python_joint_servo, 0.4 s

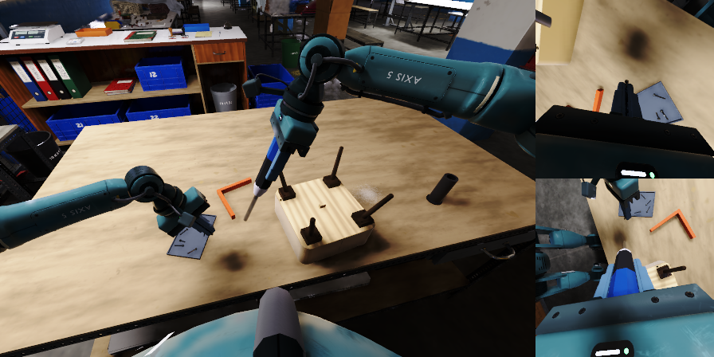R joints 97 24 -88 91 -70 77 -33, 451 9 288, -10 35 -93, 98 18 -3, 31. L joints 55 55 -74 106 -99 60 -101, 441 171 80, 11 -43 -90, -54 73 -41, 2. Torso joints 404. Base. Head 2 43. Camera 112 3 577, 73 3 -68, 4 -100 0
right.servo_j([1.698, 0.410, -1.542, 1.589, -1.222, 1.352, -0.577])
right.gripper.move(0.031)
left.servo_j([0.967, 0.963, -1.299, 1.845, -1.725, 1.039, -1.764])
left.gripper.move(0.002)
torso.move(0.404)
base.move(0.000, 0.000, 0.000)
head.move(0.036, 0.752)

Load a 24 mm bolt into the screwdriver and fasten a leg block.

right.servo_j([1.693, 0.413, -1.538, 1.591, -1.217, 1.347, -0.580])
right.gripper.move(0.000)
left.servo_j([0.821, 1.004, -1.207, 1.876, -1.561, 0.792, -1.413])
left.gripper.move(0.004)
head.move(0.039, 0.752)
